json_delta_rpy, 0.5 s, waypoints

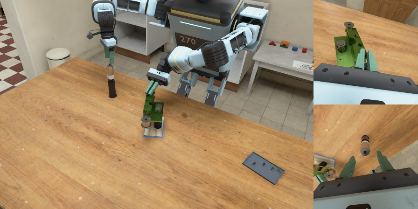R 442 -339 238, 0 0 -100, -49 -87 0, 59. L 487 -60 159, 90 1 -43, 0 -100 0, 8. Base. Camera 1325 487 861, -68 -41 -61, -53 85 3

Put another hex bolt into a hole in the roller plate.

{"right": {"position": {"x": 0.7, "y": 1.1, "z": -0.5}, "rotation": {"roll": -0.1, "pitch": 0.1, "yaw": 0.0}}, "left": {"position": {"x": 1.5, "y": 4.4, "z": -1.3}, "rotation": {"roll": 0.2, "pitch": 0.0, "yaw": 0.2}, "grip": 0.21}, "base": {"forward": 0.1, "left": 0.1, "turn_left": 0.0}}
